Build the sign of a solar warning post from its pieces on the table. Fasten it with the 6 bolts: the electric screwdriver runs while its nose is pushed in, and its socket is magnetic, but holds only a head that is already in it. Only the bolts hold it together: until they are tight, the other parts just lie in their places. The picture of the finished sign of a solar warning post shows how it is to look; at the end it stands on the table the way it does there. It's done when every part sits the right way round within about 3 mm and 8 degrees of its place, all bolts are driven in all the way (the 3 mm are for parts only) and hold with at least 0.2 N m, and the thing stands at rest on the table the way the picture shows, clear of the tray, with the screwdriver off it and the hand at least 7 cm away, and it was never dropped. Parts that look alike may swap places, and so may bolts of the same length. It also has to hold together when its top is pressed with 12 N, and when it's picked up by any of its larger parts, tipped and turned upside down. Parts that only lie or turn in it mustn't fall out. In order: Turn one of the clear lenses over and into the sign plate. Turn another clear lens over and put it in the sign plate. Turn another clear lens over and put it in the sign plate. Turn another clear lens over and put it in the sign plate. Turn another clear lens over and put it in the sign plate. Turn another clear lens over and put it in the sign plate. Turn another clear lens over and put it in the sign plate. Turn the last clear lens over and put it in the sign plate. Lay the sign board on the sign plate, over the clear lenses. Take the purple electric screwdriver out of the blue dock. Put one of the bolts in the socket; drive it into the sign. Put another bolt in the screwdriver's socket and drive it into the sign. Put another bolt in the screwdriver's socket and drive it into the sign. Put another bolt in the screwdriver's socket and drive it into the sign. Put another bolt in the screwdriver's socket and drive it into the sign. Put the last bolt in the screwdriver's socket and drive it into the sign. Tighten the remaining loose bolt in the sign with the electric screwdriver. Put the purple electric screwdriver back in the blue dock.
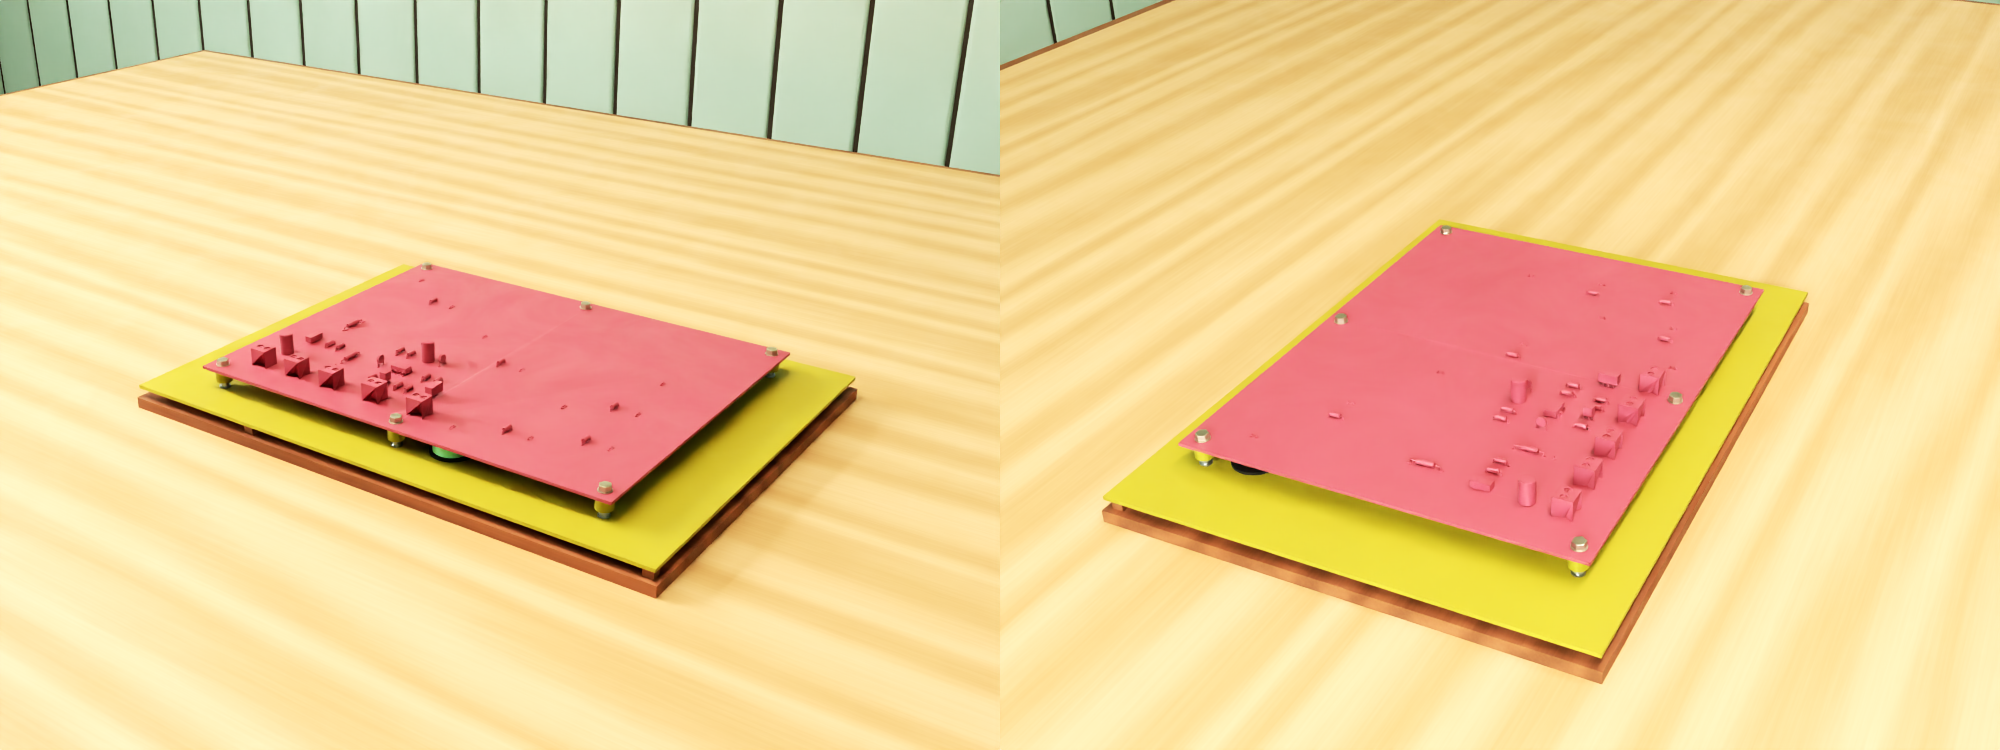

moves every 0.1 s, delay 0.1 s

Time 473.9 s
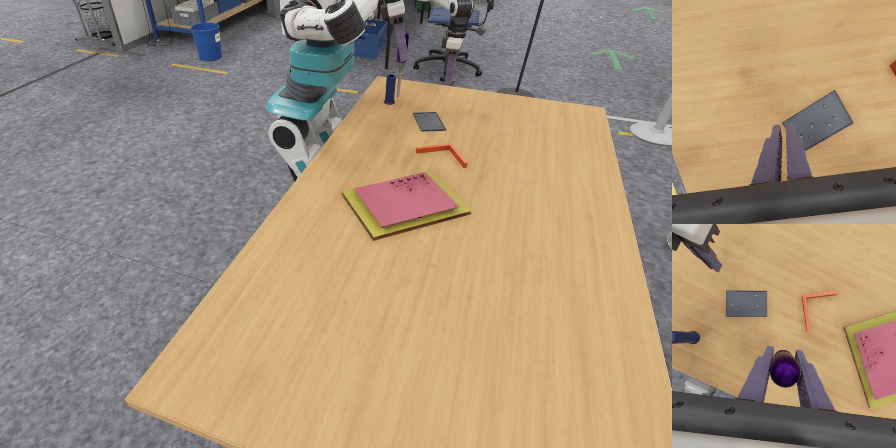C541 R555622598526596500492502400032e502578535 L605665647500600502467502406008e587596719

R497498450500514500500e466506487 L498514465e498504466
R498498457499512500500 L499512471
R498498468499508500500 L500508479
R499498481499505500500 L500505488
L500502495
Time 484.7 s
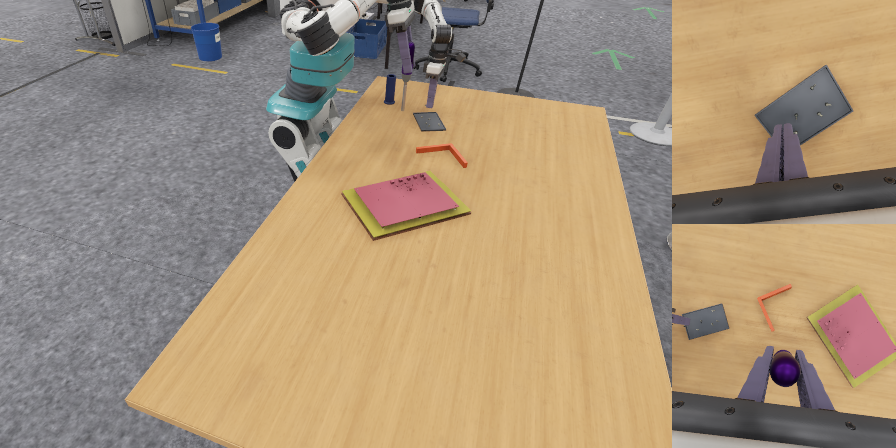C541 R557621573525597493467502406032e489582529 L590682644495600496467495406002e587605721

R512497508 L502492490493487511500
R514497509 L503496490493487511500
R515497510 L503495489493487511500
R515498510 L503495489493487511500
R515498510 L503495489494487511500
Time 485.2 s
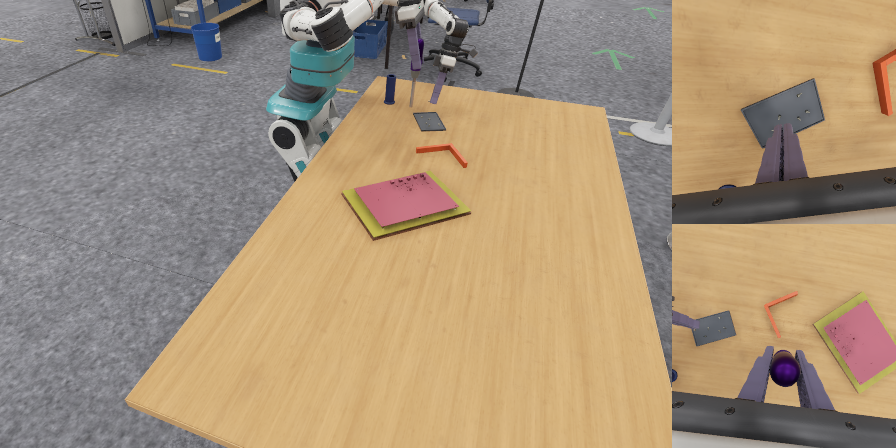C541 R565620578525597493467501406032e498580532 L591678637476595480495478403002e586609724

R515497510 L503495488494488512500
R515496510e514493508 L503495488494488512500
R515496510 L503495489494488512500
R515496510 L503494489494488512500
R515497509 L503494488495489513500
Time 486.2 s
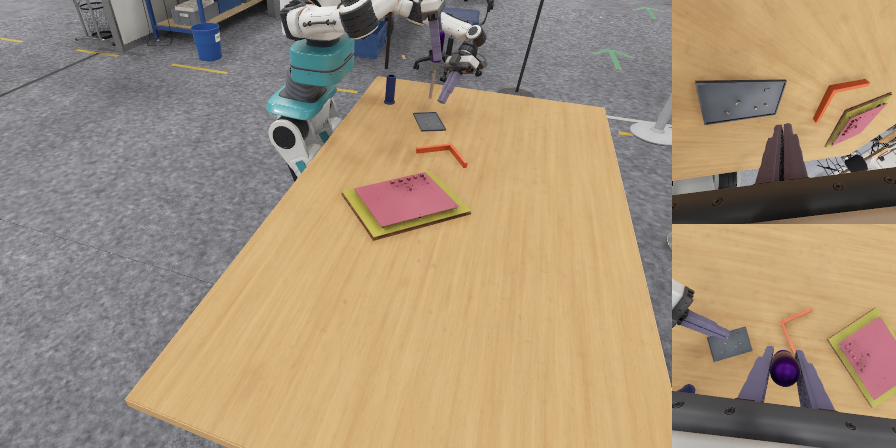C541 R582617589525597493467502406032e515575543 L595670624451568446550472418002e583619721

R515497510 L505494489495489514500
R515497511 L505493489495490514500
R515498510 L505493489495490514500
R514499510 L505492489496490514500e498506497
R514501510 L505493490496490515500
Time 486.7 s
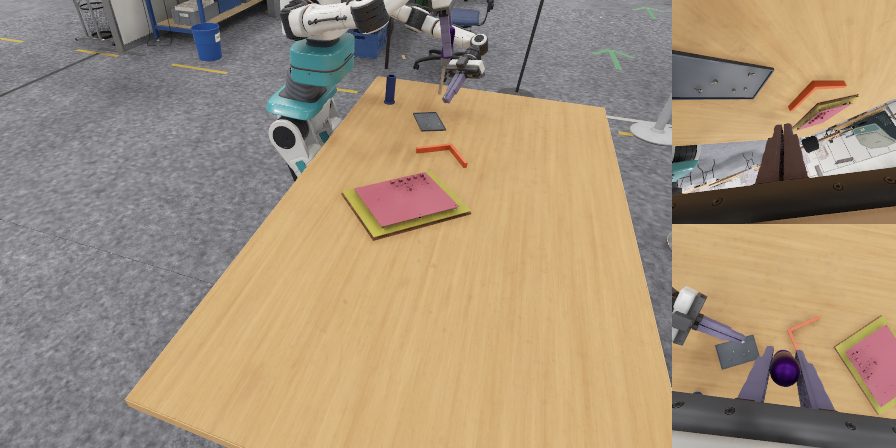C541 R590616595525597493467502406032e522574550 L598666617447548431572483433002e582624719

R514501509 L506492489495490515500
R512502508 L505492488495490515500
R510502507e506497508 L501493482496491513500
R509502506 L493494470497492511500
R507501505 L487497465498495508500
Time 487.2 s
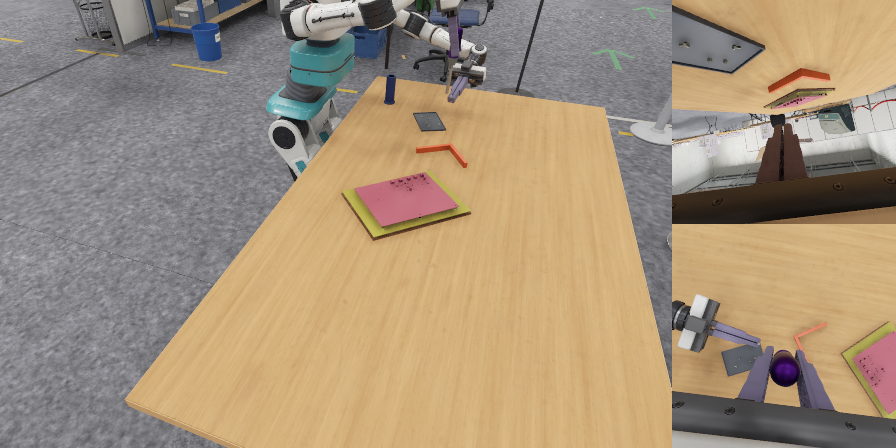C541 R597618599525597493467502406032e526574555 L599662607450529418585499447002e579630715

R504501503 L488498473
R502500502 L491500484499499501500
R501499501 L495500492
R501499501 L498500496
L499500498
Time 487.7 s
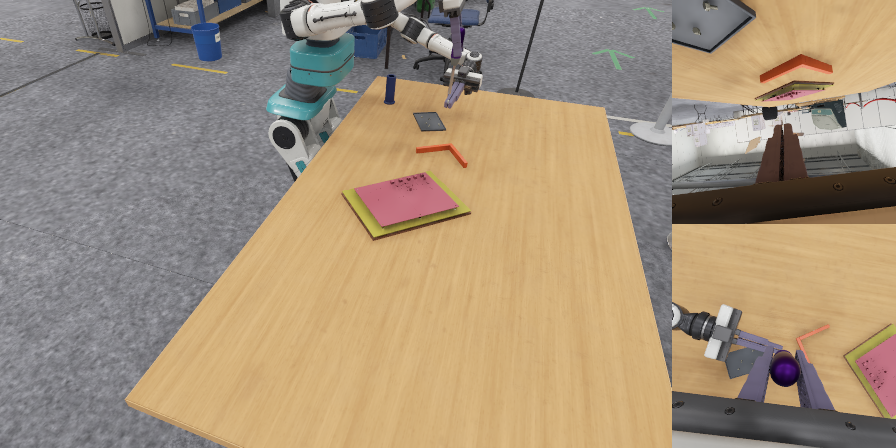C541 R599618600525596493467502406032e528574556 L595661598450526417586501449002e578632710

L499500499
hold
hold
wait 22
R500501499
R500505498
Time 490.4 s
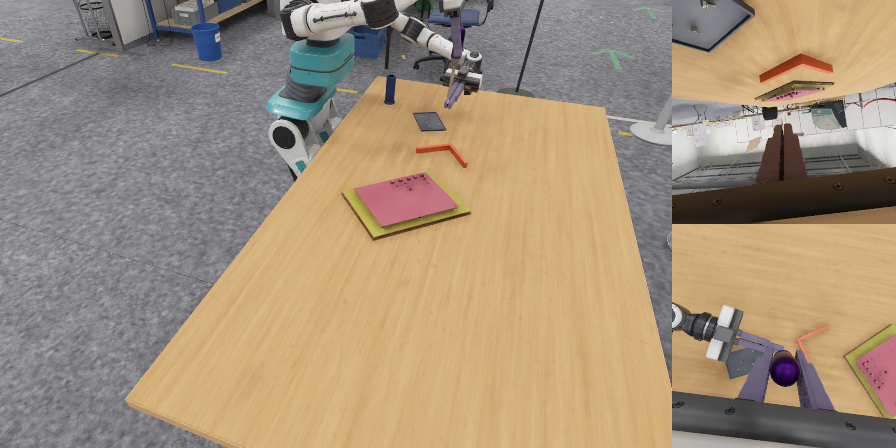C541 R599618600525596493467502406032e528574556 L595661598450526417586501449002e578632710

R500509498
R499510498
R499508499
R500505500
R500503500
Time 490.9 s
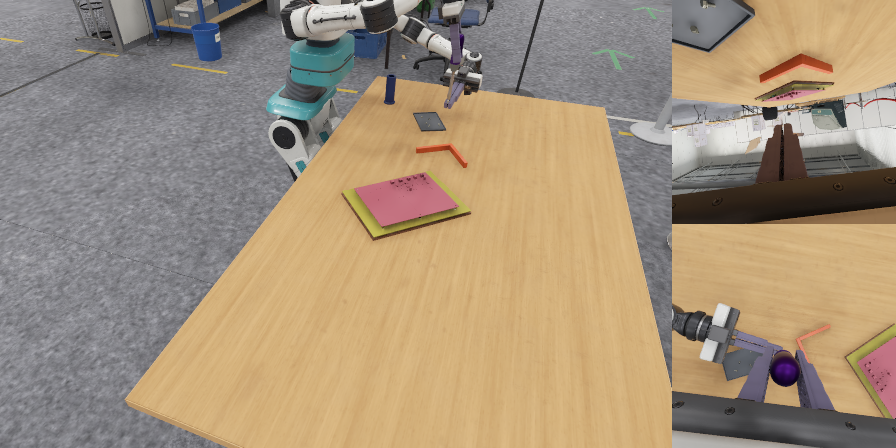C541 R599623599525596493467502406032e527577555 L595661598450526417586501449002e578632710

R500502500
R500502500
R500502501
R499502501 L500499500
R499503500 L500498500500500500500
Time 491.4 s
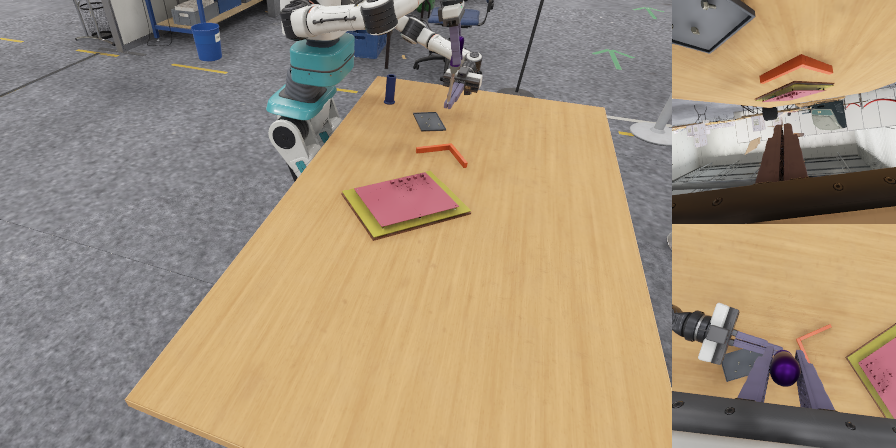C541 R599625599526596493467502406032e527577555 L595662598450526417586501449002e578632710

R500504500
R500504500
R500504500
R499504500
R499505500
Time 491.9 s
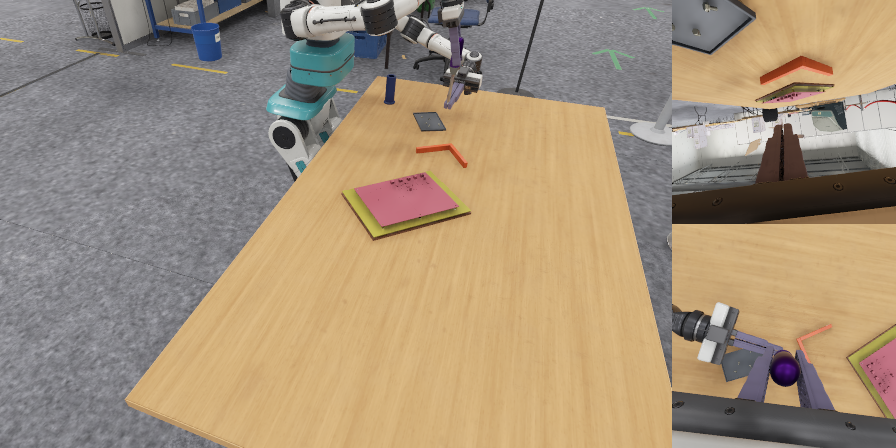C541 R599625599526596493467502405032e527578554 L595662598451527417586501449002e578632710

L500497499498500501500
R500504500 L499498500496500502500
R500504500 L499498500494500503500
R500504500 L499498499493500504500
R500504500 L499498499493500504500
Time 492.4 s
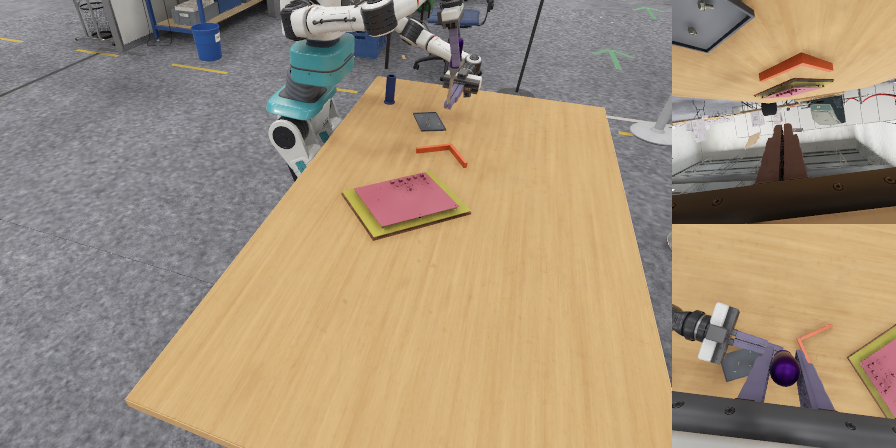C541 R599626599525596493467502405032e527578554 L595662598450521416586501449002e577633710

R500504500 L499497499492500504500
L499497498491500505500
L499498498492500505500
L499498498493500504500
R499503500 L498498499494500503500
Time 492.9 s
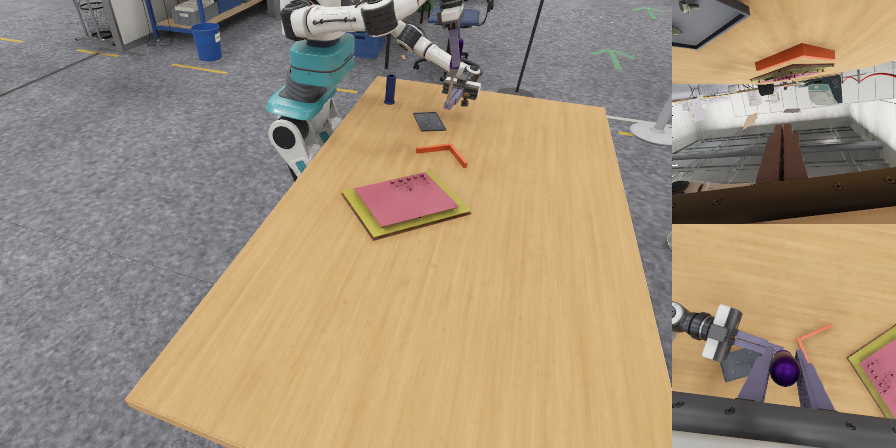C541 R599626599525596493468501405032e527578554 L595661597449505414586501449002e574637704

hold
R500503500 L499498500498500501504
L500498500499500501500
hold
hold
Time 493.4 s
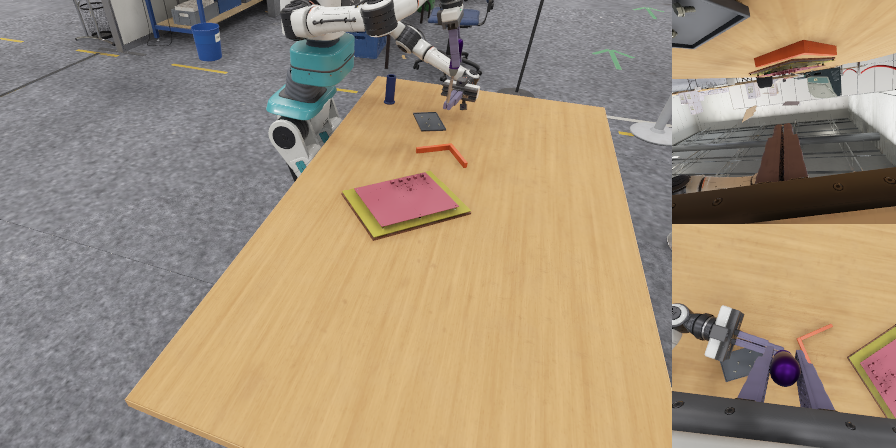C541 R599627599525596493467502405032e527578554 L594661597449501414586501449002e572638701

hold
R500500500
R500499499
R500500500
R500501500
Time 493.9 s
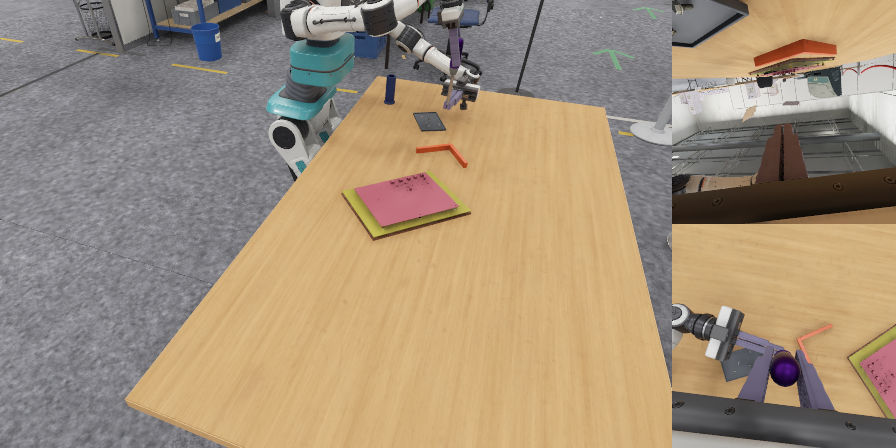C541 R599626599525596493467502405032e527578554 L594661597449500414586501449002e573638701

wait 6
L500499500500500500514
L500499500500500500511
hold
L499500500
R500498500
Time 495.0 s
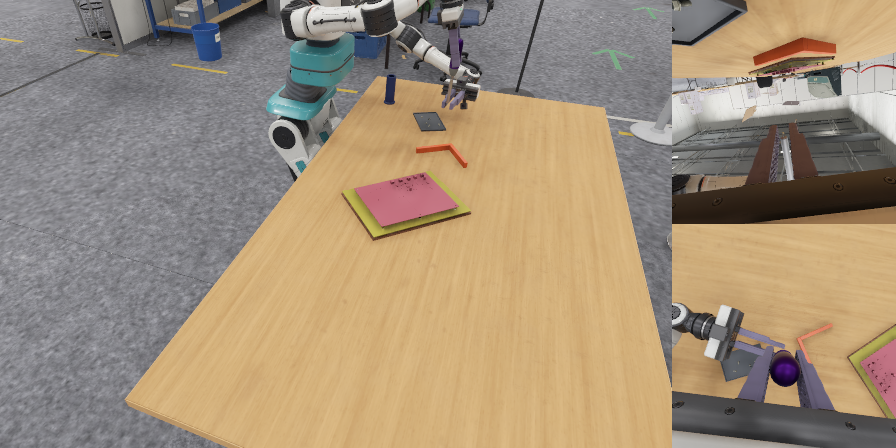C541 R599627599525597493467502406032e527579554 L594660597449500414586501449016e573638701

R499494499 L504504508
R499490497 L510505518500500500496
R497492491 L513505526503500499500
R493498484 L511504529508499497500
R490503479e485502483 L504505525512498495500
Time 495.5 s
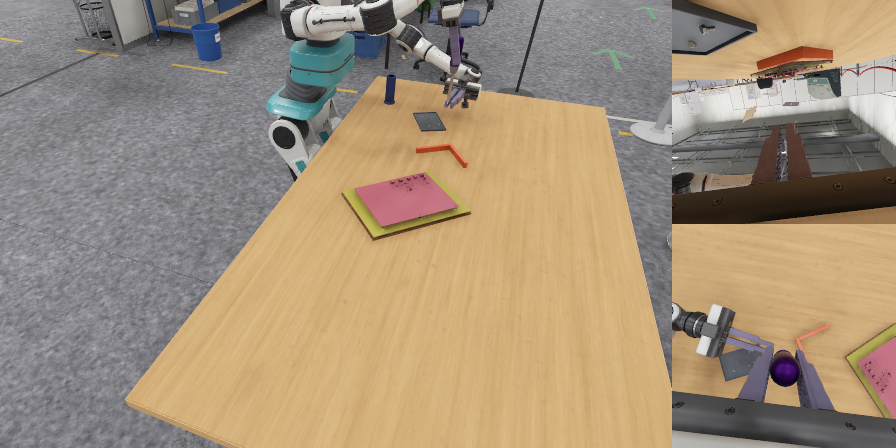C541 R598624597525596493467502406032e526578553 L598662604449502414586501449008e574637704

R489506476 L497507517515498493500
R489507474 L493508513516498493500
R489507473 L492508513516498493500
R490507474 L493508513516498493500
R489507474 L493508513516498494500
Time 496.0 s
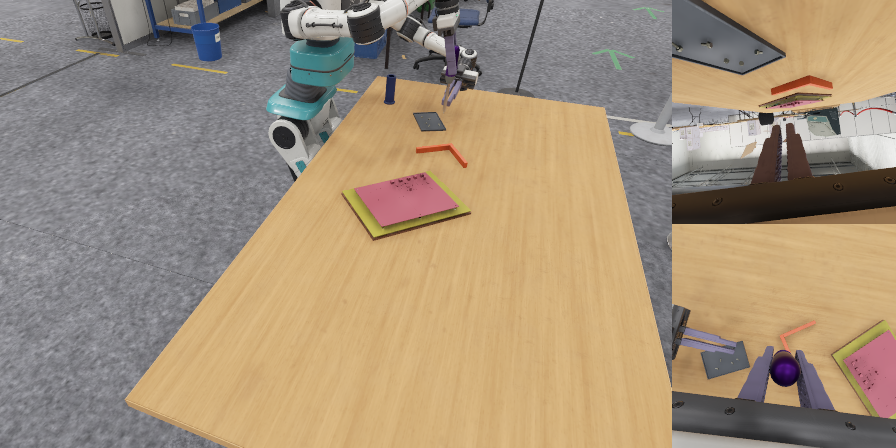C541 R592627584526596493467502406032e517581543 L597667614455532417588504453008e576634726

R489507474 L494508513516498494500
R490507474e480503487 L494507514516498493500
R490507474 L494507515517498493500
R489506474 L494507515517498493500
R489506474 L494506514516499493500e507476502
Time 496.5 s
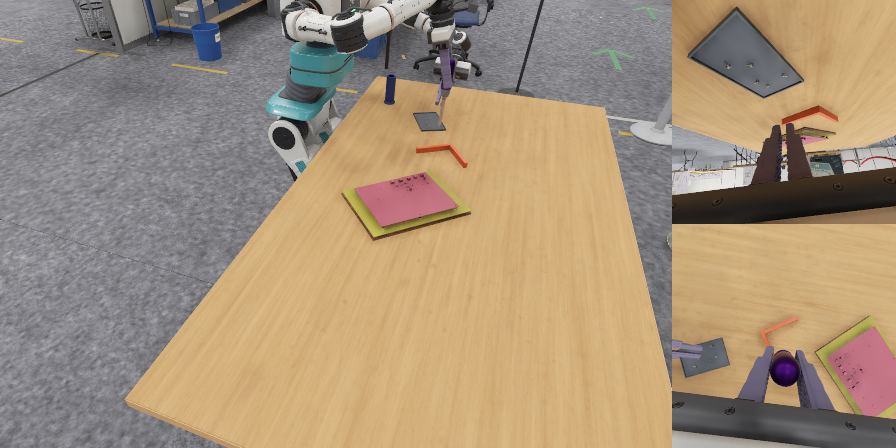C541 R586632567526596493467502405032e504585534 L593672622466565432591506460008e580621736

R489506473 L493507515517499494500
R489507473 L493506515517498494500
R489507474 L493506515517498493500
R489506474 L493506515517498493500
R489507474 L493505515516498494500
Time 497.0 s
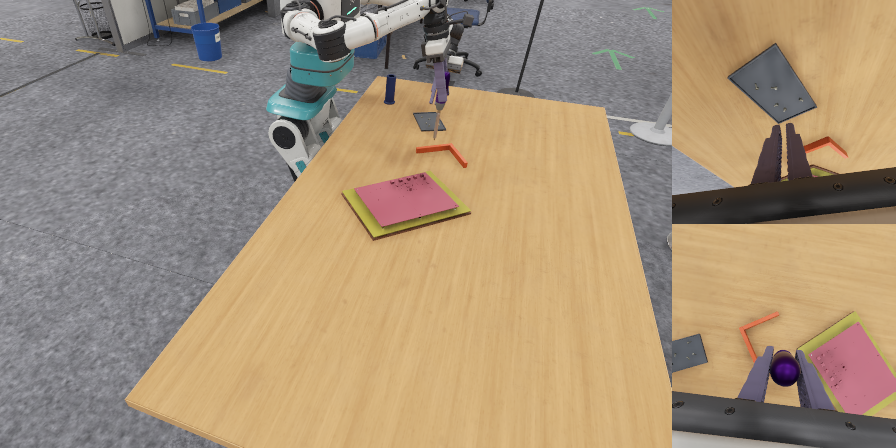C541 R580636554526596493467502405032e495587530 L590676630477585453593506465008e583612735

R490507474 L494505516516498494500
R490506474 L495505516517498493500
R490507475 L495504516517498493500
R491508476 L494504516517498493500
R493510481 L494509515515498494500e504490480
